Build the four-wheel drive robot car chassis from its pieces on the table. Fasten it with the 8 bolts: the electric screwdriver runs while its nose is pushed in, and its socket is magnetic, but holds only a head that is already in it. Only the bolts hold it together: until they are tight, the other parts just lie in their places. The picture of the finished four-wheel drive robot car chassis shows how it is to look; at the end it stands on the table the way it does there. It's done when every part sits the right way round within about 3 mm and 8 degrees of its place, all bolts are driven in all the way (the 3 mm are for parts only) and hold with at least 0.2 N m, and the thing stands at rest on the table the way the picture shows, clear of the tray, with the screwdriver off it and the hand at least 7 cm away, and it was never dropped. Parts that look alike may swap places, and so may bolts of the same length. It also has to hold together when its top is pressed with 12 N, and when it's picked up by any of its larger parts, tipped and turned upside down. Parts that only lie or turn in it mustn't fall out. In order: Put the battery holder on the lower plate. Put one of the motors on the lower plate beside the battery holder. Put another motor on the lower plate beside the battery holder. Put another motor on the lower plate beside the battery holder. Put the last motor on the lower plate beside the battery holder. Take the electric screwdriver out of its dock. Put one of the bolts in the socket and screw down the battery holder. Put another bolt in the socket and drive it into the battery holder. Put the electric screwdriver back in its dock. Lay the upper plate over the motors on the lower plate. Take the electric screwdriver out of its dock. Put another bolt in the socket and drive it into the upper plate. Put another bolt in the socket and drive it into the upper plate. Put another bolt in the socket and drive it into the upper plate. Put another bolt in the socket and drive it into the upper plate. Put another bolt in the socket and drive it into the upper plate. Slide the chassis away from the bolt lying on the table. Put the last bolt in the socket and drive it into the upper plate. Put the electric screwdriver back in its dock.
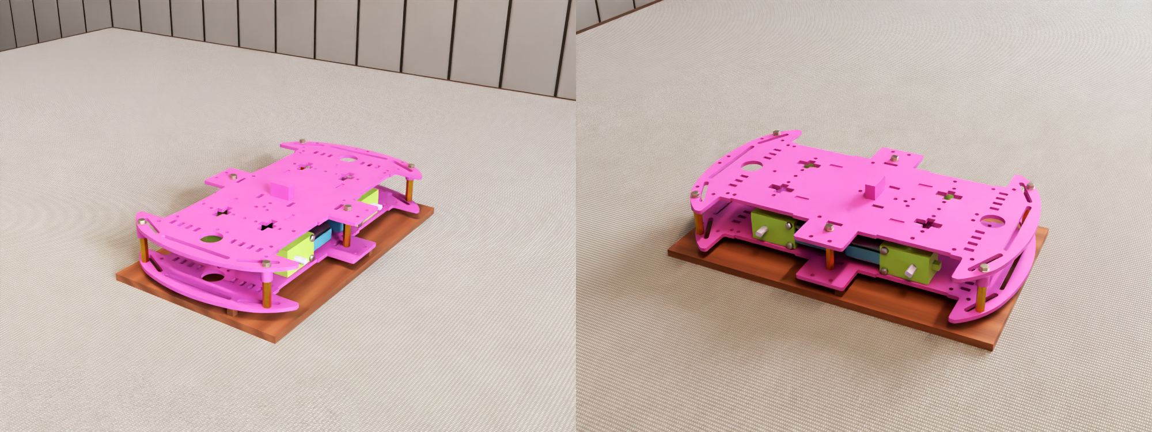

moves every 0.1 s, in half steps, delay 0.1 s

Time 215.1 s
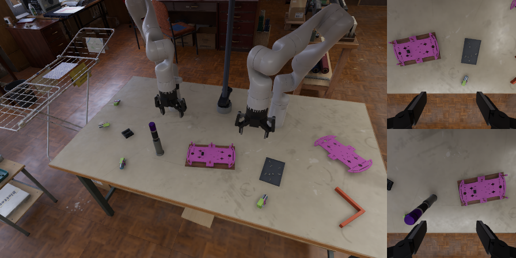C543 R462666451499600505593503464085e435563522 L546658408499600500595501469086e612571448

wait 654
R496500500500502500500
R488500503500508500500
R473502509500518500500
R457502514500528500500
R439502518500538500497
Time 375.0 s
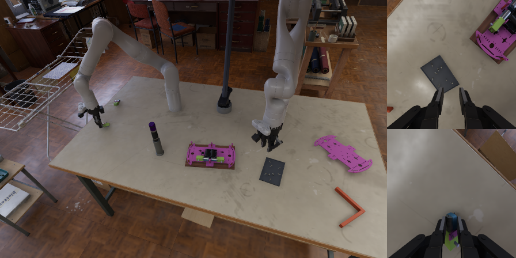C543 R330729514492600494467503594019e384586525 L566694418502600499447502585029e587562475

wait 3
R500492500
R500482500
R498464498
R500452500
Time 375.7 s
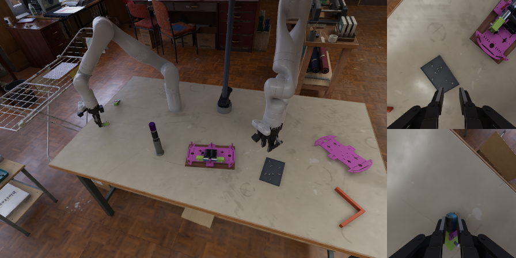C543 R330726514492600494467503594019e384585526 L566694418502600499447502585029e587562475

R500454500
R500466500
R500482498
hold
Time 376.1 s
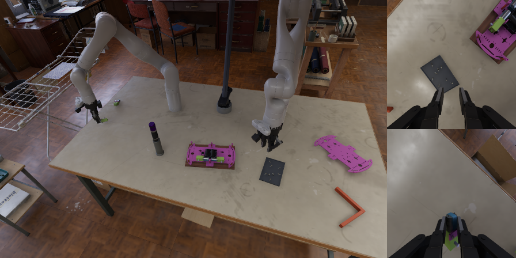C543 R330718514492600494467503594019e389581527 L566694418502600499447502585029e587562475

R500498500
hold
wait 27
R504496500502504500500
R510490501502508500500
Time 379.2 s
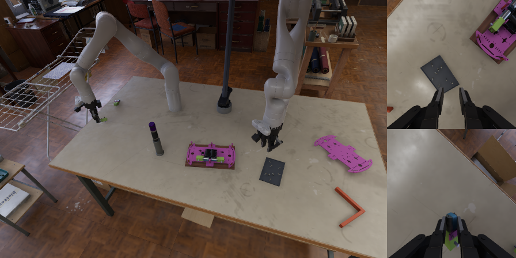C543 R330717514492600494467503594019e389581527 L566694418502600499447502585029e587562475

R520480500504516502500
R530472503508528501500
R544464500510536501500e558480455
R556460503512544501500e572482435
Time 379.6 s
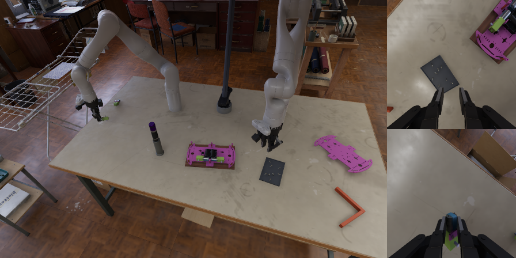C543 R334714514491600498478500598019e395578524 L566694418502600499447502585029e587562475

R568462502514550499500e581490422 L496500500502500502500
R583474503516556497500e582502412 L488500501506500503500
R595486503518558496500e582512408 L474500502511498507504
R601496503518556494500e578522411 L458498504517498510500
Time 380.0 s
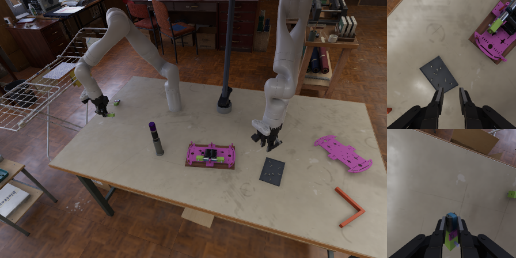C543 R348706515493599510514491599019e411575510 L565694418500600501447500585029e587562474

R600498501515552493500e570522425 L444496507521498514500
R604500497513552491500 L430494508528496516500
R608500492513550491500 L419494509532496519500
R610500490511550491500 L417494510532496521500
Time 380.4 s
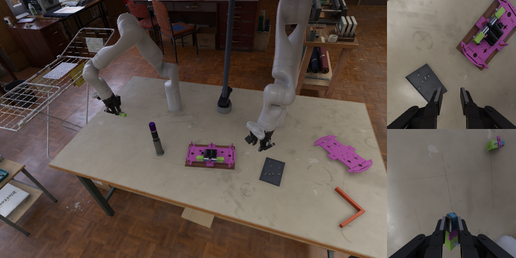C543 R370705516503598521550481584019e426578496 L554693419491598515446483583033e584565466

R609500486509548489500 L417496510532496521500
R609500482509546487500 L415494510534496521500
R606498478509546487500e543506482 L414494508534496523504
R606494474507546487500 L414494508532494523500
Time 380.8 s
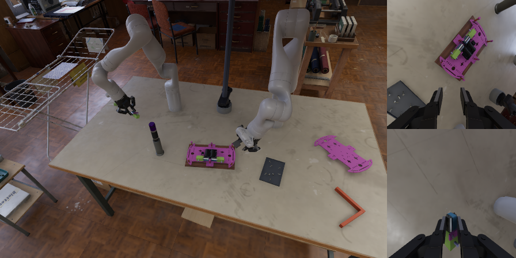C543 R393705513517595524575471560019e436578492 L537692421477590536448457574033e579572452

R605492466505546488500 L416496508532494523500
R603488460503546488500 L417494510532496523497
R598484457503546488500 L416494508532496525500e482560433
R596480451501546486500 L414492508532494525500
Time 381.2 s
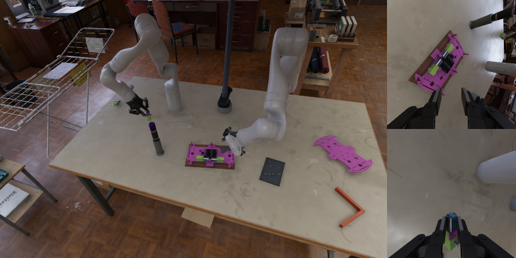C543 R416704506532593520588463531019e446578491 L519691423463575554455434560037e576582438

R593478445501546486500 L418494507532494523500
R589476440499548486500e542488520 L418492507532496523500
R586474434497550486500 L416494508532496525500
R582472430497552484500 L416494508530494525500
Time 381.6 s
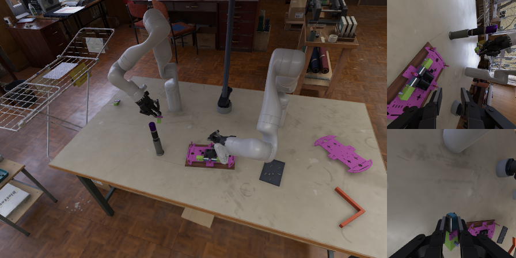C543 R436699494545589508589455499018e456575495 L501689425450554568465416542035e572595426

R573470425495552484500 L416494508530494525504
R563468420493554487500 L416492508530494525500
R553468417491556487500 L417494510530494523500
R537468418489556487500e536484543 L415492512530494523496
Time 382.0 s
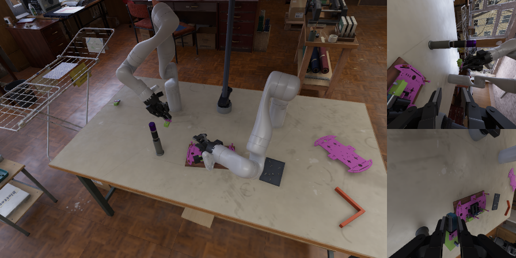C543 R452693478553584487578446468018e464572503 L484688427441529575480404521040e568612415

R525468423489552489500 L415492516528494524500
R516470434491546491500 L424494527522496518500
R511476447491538493500 L437496538513496511500e462534505
R505482463492528497500 L455498536507498505500
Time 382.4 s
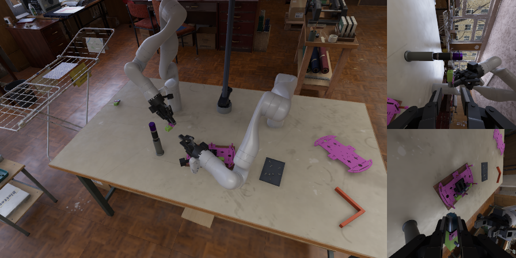C543 R458686462550579464557439445018e472569511 L467686430436505577495400502036e561628410

R502490478494518499500 L474502524
R499494488 L489502511
L495500507
R498498498500500500500
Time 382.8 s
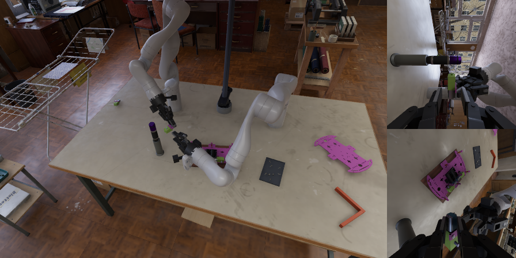C543 R459684456546576454547435440018e475567516 L460686436436501577497400499036e557630412

hold
R500500500
hold
hold
hold
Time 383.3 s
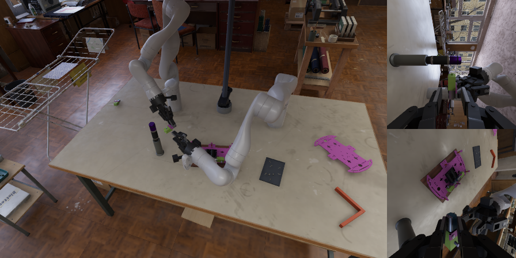C543 R459684456546576454547435440018e475567516 L460686436435501576497400500036e557630412

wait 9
L500500502
L493500509
L484500518500500502503
L474498526502502502497
L472500529502502502496
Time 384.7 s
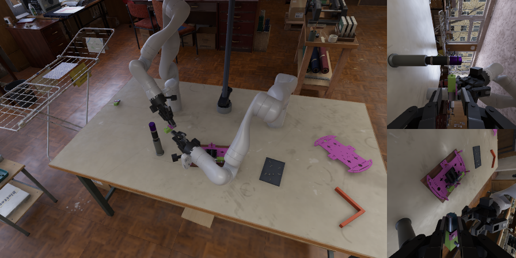C543 R459684456546576454547435440018e475567516 L458686438436501576498400500036e556630413

L474500526
L478500524500500502500
L487500513
hold
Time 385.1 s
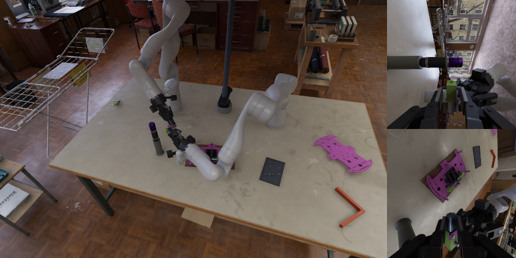C543 R459684456546576454547435440018e475567516 L453686443436500577499400499032e552631414

hold
L502500500500500500477
hold
hold
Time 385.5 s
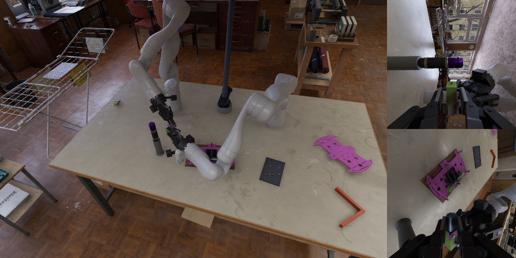C543 R459684456546576454547435440018e475567516 L452686444436499577499400499030e552631415

hold
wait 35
R500500500500500500518
hold
hold
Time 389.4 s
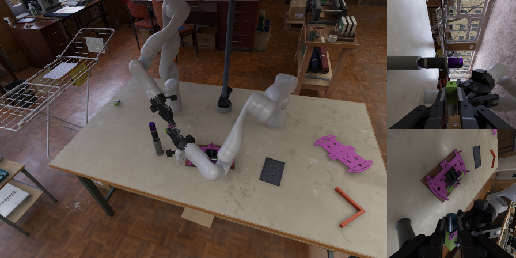C543 R459684456546576454547435440018e475567516 L453686444436499577499400499018e552631415

hold
hold
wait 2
R496494504
R491486511
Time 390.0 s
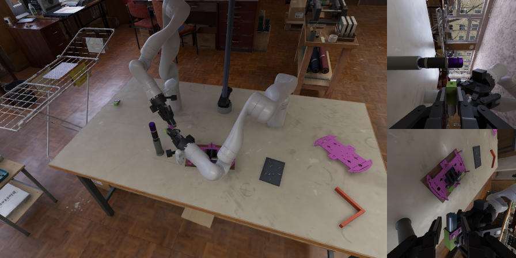C543 R459684456546576454547435440037e475567516 L453686444436499577499400499018e552631415

R486474517
R482466522
R481474534502492502500 L505500491
R484488550504482502500 L514500483
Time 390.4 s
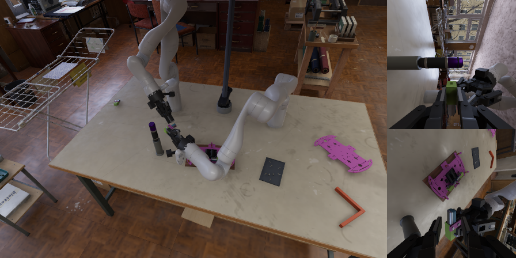C543 R456679459546576453547435440036e471564524 L453686444436499577499400499018e552631415

R492506565506468501500 L527502484501502490500
R495522577508456503500 L532506495504504476500
R492532587511452505500 L526506522504506459500
R484532594511450505504 L518510549503510447500e472430551
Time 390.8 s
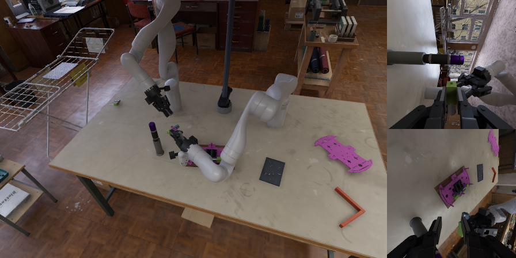C543 R454679472553578466560438450036e464562524 L457687441437503578491400497018e554628414

R475528597511450505500 L516510567503512442500e454424572
R467524595509454505500 L518510563501508442500e455428576
R458520592509456505500 L523512552499504442500
R454520591509458505497 L527512550497502442500e467442575
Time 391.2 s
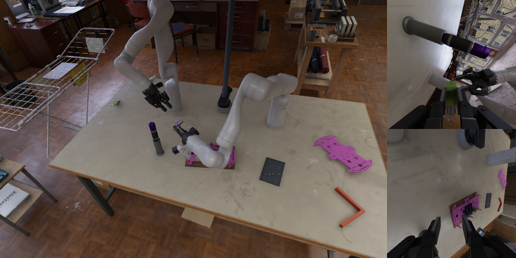C543 R449685493557582489576443470040e457565515 L462690452447525581453412496018e547614426

R448518587509458505500 L530512541495500442500
R443518583507460507500 L533512535495496444500
R439518582507462507500 L537512531493494444500
R435516578505462508500 L540514524489490445500e481456574
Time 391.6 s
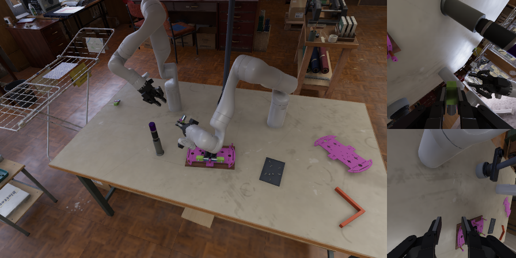C543 R439689511553584509584447491038e450567510 L469693461461546580421438497018e542602441

R431516577505462508500 L542510518487488445500
R429516575505462508500 L545512512485484447500
R426516571505462508505 L547514506483482447500
R426514569503464508500 L548514500481480449500e492470569
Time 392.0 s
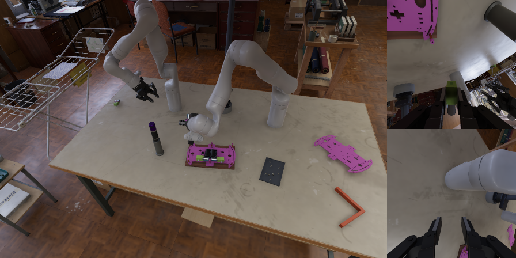C543 R425692528545586523586451513038e442569506 L479695465476564572404473492018e540593455

R424514565503464508500 L550514495480476452500e487474576
R419514564503464510500 L549514491478472454500
R415514560501464510497 L549514487476468456500
R415512558501464508500 L549512482474466458500
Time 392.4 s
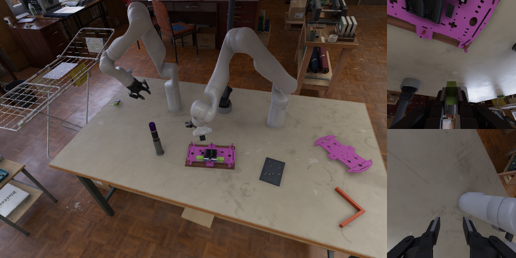C543 R408695542533588534583456534043e435570505 L490698464489580559403505475018e538587470

R413512554501462508500 L550512477470462461500
R412512550501462508500 L550514475471460465500e498484570
R410512548499462508500 L548512476471458469500
R408512547499462508500 L548514474469456473500
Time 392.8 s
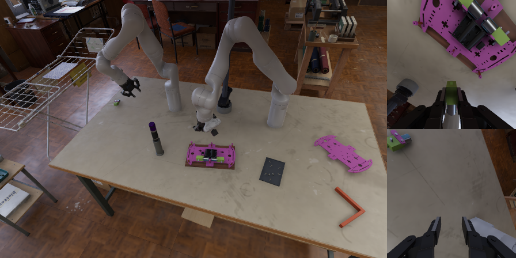C543 R390698553519589541573460555039e427572506 L501699460499592540419523447018e539582483

R406512545497462510500 L546512472468452477500
R403512541497460510505 L548512472468448481500
R399514539495456509500 L550514473468446485500
R395514536495454509500 L550516473469446489500
